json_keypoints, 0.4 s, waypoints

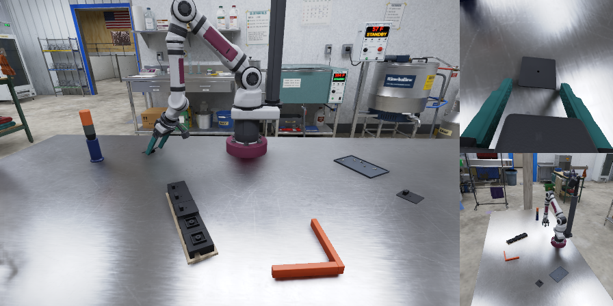R 50 -373 781, -20 -54 -82, -94 35 0, 64. Camera 896 -5 1137, -91 -7 -40, -7 100 -1
{"arm": {"points": [73.5, -307.9, 878.6, 89.1, -387.8, 781.0, 10.4, -358.7, 780.7]}}

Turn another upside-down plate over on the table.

{"arm": {"points": [72.2, -310.7, 873.9, 87.8, -390.7, 776.3, 9.0, -361.6, 775.9]}}
